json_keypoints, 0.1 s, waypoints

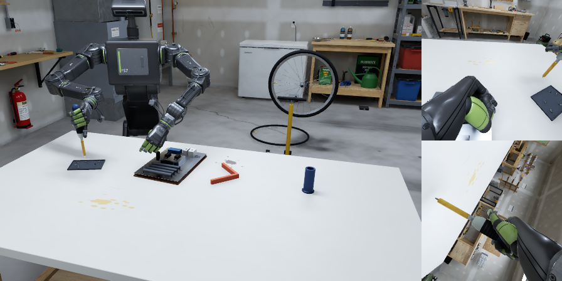R 688 -195 982, 56 -77 -30, 80 60 -5, 0, tips 65 97 77, 21 31 74, 5 29 62, -11 28 58, -27 38 70. L 638 96 857, -17 -62 -77, -98 15 10, 0, tips 21 -44 80, 17 -47 124, 6 -44 74, -10 -40 66, -22 -38 60. Base. Camera 2140 318 1476, -93 5 -36, 5 100 0
{"right": {"points": [620.4, -102.8, 1018.9, 679.9, -201.0, 982.9, 695.8, -189.0, 982.0], "thumb": [64.6, 97.0, 77.3], "index": [21.2, 30.8, 73.6], "middle": [5.3, 28.5, 62.2], "ring": [-10.9, 27.8, 58.0], "little": [-27.3, 37.7, 70.3]}, "left": {"points": [658.8, 169.6, 949.7, 628.3, 97.3, 858.4, 648.0, 94.3, 856.4], "thumb": [21.5, -44.1, 80.4], "index": [17.3, -47.0, 124.1], "middle": [6.1, -43.5, 74.3], "ring": [-10.3, -40.1, 65.6], "little": [-22.2, -38.5, 59.6]}, "base": [0.0, 0.0, 0.000]}

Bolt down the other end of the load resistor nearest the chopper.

{"right": {"points": [615.6, -99.8, 1020.3, 681.4, -195.9, 989.5, 696.9, -182.7, 988.2], "thumb": [65.0, 95.6, 80.4], "index": [20.9, 31.3, 70.2], "middle": [5.5, 30.7, 58.9], "ring": [-10.9, 29.8, 54.4], "little": [-27.5, 38.7, 68.1]}, "left": {"points": [658.6, 169.6, 949.8, 628.1, 97.3, 858.4, 647.8, 94.3, 856.4], "thumb": [21.5, -44.1, 80.3], "index": [16.9, -46.9, 124.0], "middle": [6.2, -43.4, 75.0], "ring": [-10.3, -40.1, 64.5], "little": [-22.2, -38.4, 59.5]}, "base": [0.0, 0.4, 0.000]}
